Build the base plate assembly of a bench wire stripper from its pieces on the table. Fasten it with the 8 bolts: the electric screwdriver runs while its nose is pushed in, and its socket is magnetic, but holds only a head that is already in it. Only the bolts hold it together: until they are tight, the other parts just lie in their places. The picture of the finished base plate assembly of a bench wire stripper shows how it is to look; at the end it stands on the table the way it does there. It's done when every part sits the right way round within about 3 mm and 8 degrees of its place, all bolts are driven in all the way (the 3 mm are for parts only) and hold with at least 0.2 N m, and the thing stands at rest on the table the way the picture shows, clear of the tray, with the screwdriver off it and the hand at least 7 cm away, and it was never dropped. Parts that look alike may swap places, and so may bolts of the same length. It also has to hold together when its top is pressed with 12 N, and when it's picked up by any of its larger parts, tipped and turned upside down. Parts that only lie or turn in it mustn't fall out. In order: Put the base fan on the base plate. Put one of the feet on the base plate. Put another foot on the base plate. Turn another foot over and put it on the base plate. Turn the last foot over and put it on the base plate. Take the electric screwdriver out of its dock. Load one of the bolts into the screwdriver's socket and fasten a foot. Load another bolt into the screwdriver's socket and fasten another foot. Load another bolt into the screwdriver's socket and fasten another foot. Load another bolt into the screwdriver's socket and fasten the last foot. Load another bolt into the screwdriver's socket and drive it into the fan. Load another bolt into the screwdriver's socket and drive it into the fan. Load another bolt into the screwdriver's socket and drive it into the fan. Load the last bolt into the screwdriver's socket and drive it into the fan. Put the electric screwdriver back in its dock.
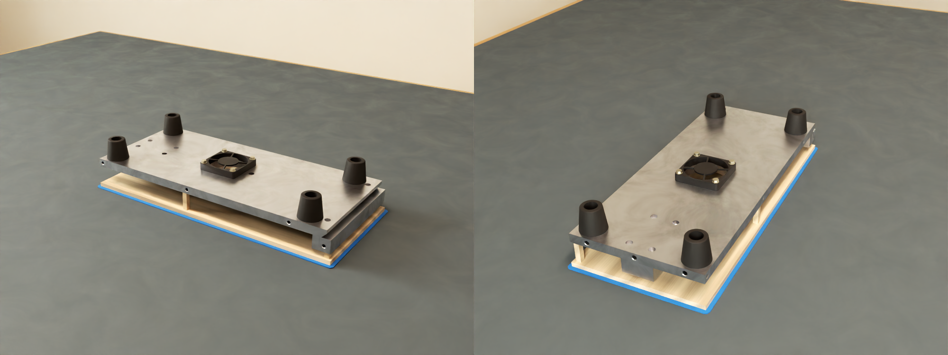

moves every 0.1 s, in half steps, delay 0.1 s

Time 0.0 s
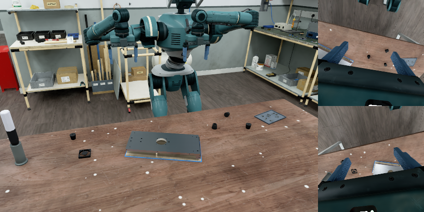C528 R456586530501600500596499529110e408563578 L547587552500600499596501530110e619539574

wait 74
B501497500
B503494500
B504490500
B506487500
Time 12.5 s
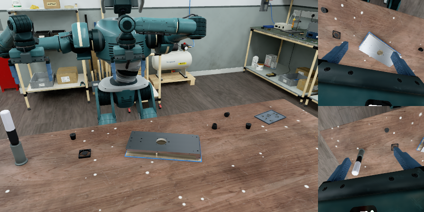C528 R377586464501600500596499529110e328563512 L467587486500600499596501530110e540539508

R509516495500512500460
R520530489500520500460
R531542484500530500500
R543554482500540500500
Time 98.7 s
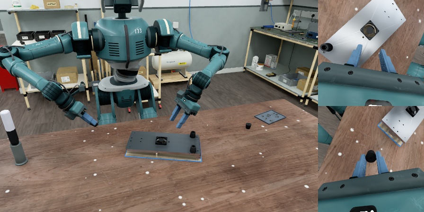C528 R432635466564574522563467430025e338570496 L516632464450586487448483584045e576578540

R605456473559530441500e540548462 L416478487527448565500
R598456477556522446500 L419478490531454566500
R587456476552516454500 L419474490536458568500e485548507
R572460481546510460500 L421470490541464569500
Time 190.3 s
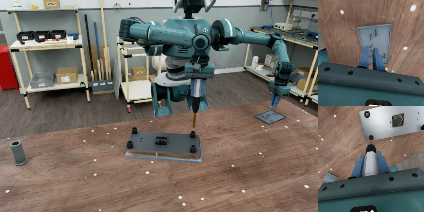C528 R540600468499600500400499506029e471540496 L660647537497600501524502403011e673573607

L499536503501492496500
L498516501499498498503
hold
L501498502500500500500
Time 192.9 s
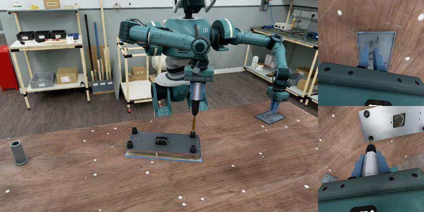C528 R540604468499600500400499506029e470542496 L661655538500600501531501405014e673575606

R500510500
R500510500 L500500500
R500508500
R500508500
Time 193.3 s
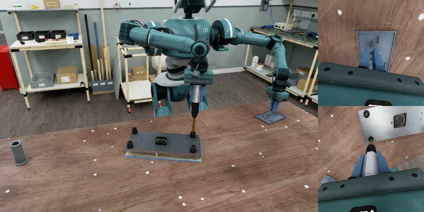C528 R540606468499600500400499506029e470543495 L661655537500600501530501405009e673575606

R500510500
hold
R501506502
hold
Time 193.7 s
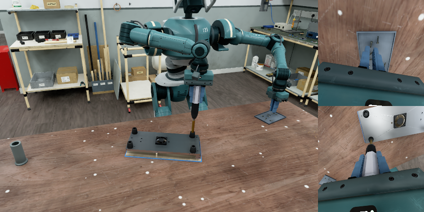C528 R540608468498600500400498506029e471543495 L661655538500600501531501405009e673575606

R500500500
R500504500
R500508500
R500508500
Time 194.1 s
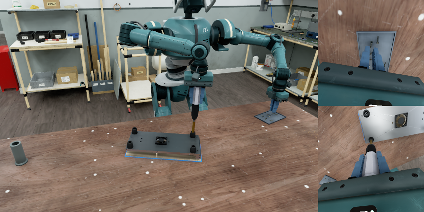C528 R540609468499600500400499506029e470544495 L661655538500600501531501405009e673575606

R500510500
R500510500
hold
hold
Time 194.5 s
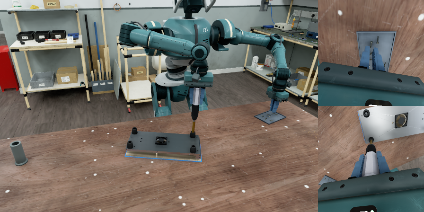C528 R540609468499600500400499506029e471544495 L661655538500600501531501405009e673575606

hold
hold
Re491562490
R500508500 Le501494497
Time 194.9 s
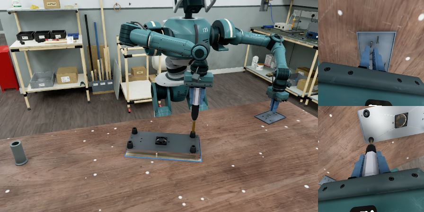C528 R540609468498600499400499506029e471544495 L661655538500600501531501405009e673575606

R497510499
hold
hold
hold
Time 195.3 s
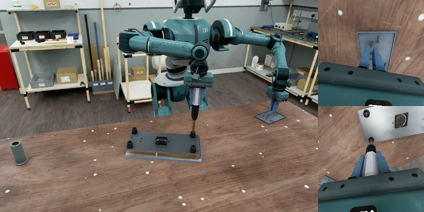C528 R540610468499600499400499506029e470551494 L661655538500600501531501405009e673574606

R500508500
hold
hold
hold
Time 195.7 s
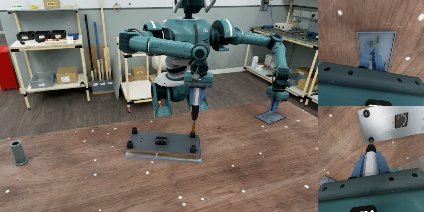C528 R540610468499600499400499506029e470551494 L661655538500600501531501405009e673574606

hold
R500508500
hold
hold
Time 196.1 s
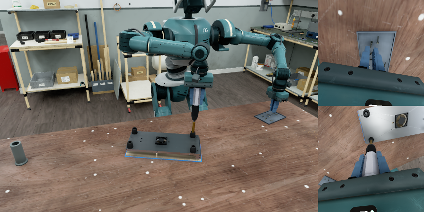C528 R540610468498600499400499506029e470551494 L661655538500600501531501405009e673574606

R498508501
hold
R500508500
R500508500
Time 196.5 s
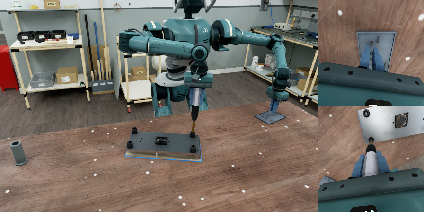C528 R540610468499600499400499506029e469551494 L661655538500600501531501405009e673574606

hold
hold
R500510500
hold
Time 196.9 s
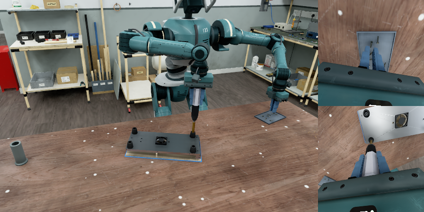C528 R540610468499600499400499506029e470552494 L661655538500600501531501405009e673574606

R500508500
hold
R498508501 L500502500
L500506500500502500500
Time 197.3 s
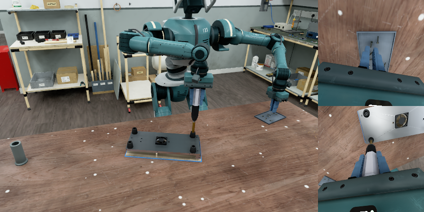C528 R540610468498600499400498506029e470552494 L661655538500600501531501405009e673574606

L500512500500504500500
R500508500 L501516502500506500500
L501516502
R500510500 L500512500500504500500
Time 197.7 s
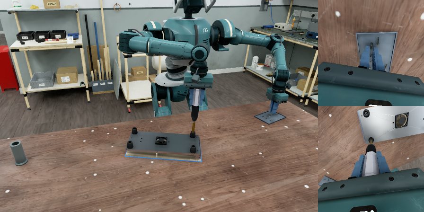C528 R540610468499600499400499506029e469552494 L661657538500600501528501404009e673575606

L500510500
L500508500
L500506500
L502504499
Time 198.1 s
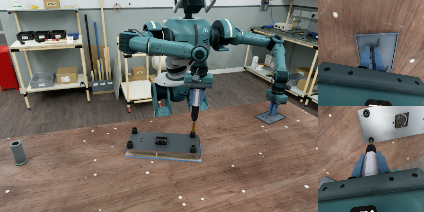C528 R540611468499600499400499506029e470552494 L661659538500600501526500404009e673576605

L502504499
hold
L500502500500500500497
R500510500
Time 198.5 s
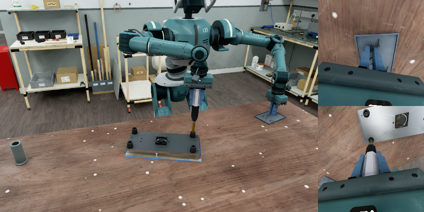C528 R540611468499600499400499506029e470552494 L661659538500600501526500404009e673576605

hold
L499502498500498500497
hold
L499502498500500500500
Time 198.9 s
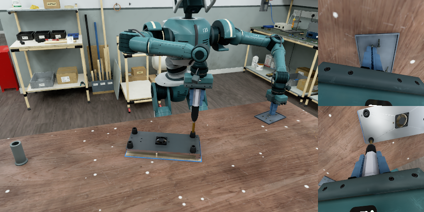C528 R540611468499600499400499506029e470552494 L661659538500600501527501404002e673576605

L499502498500500500507
R500510500
hold
hold
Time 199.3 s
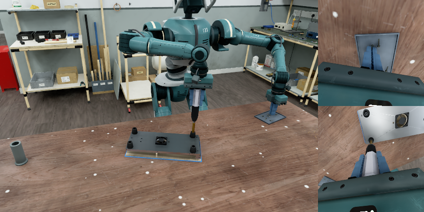C528 R540611468499600499400499506029e470552494 L661659538500600501527501404002e673576605

L500502500500500500507
hold
hold
hold
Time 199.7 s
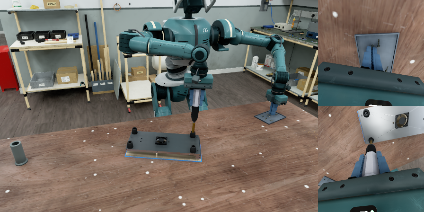C528 R540611468499600499400499506029e470552494 L661659538500600500527500404002e673576605

hold
hold
Le495532510
hold
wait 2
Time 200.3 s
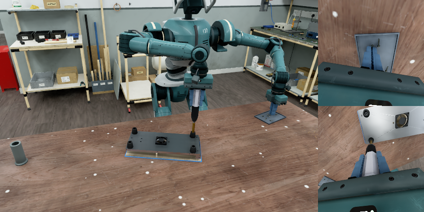C528 R540611468499600499400499506029e470553494 L661659538500600500527500404002e672580607

R500504500 L500492500501502502500
R500494500 L500472500501506502500
R500486500 L497456497501510504500
R500480500 L492454494499512504500
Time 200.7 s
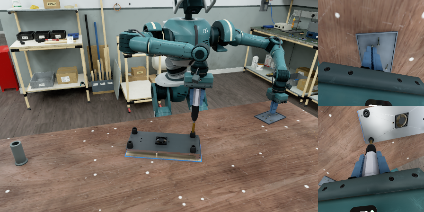C528 R540610468498600500400498506029e470552494 L661656538499600501525501403002e672579607

R501458502 L485462492499518509500
R501436502 L477474488498528513500
R503422501 L470486484495540518500
R502414499 L457492476494550521500
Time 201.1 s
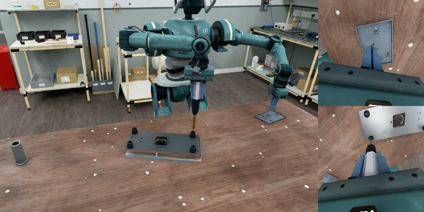C528 R540601468499600500400499506029e470549494 L657649536492600501508501400002e673577607

R511416509 L445492472491560526500
R529424526 L435490468486568530500
R552442544 L430488470481572533500
R570466562 L424486467476576535500
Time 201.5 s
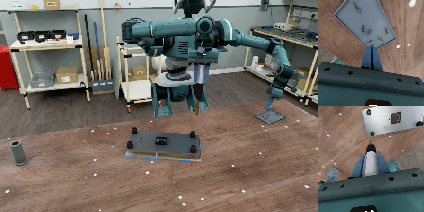C528 R543586471499600500400499506029e473542496 L647647530476597501470493405002e672580603

R578488567 L422486466472576536500
R580502565 L422484466465574536500
R579504563 L422482466461572536500
R575502562e563484507 L424480467457568537500
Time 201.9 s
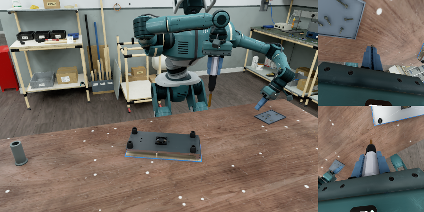C528 R560582485498600499400498506029e485538496 L629644521449586502428459443002e671586595

R566498556 L426480467451566539500
R549498541 L426480467447562538500
R529500526 L426480467443558537500
L426482467440554536500
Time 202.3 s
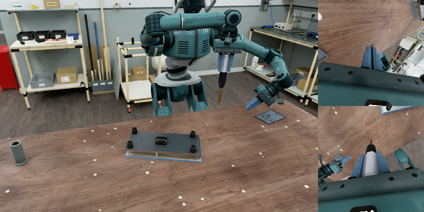C528 R573583496499600499400499506029e497535497 L613640514429570503430429499002e667593588

R501498502 L429484468438548537500
L428480466432544538500
R500498500 L428478466429542540500
L427478469428538538500
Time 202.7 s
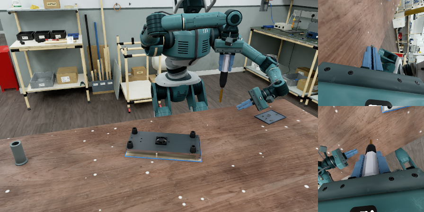C528 R573583496499600500400499506029e498535497 L599636507415553502455425548002e661602581

L430478470428532538500
L435478468427524536500
L442480470431518535500
L450480474438514530500
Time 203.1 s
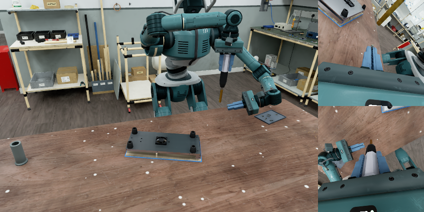C528 R573583496499600500400499506029e498535497 L585631501404529502488454588002e650613574

L457484478449510525500
L465488484458506520500
L474492490469506514500
L482494491480504511500
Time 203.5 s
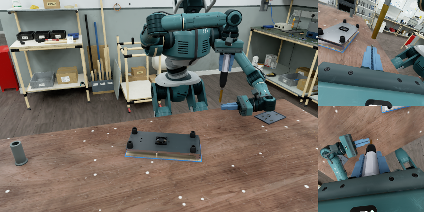C528 R573583496499600500400499506029e498535497 L575627496401510503502493600002e641619570

L489496493489502506500
hold
hold
hold
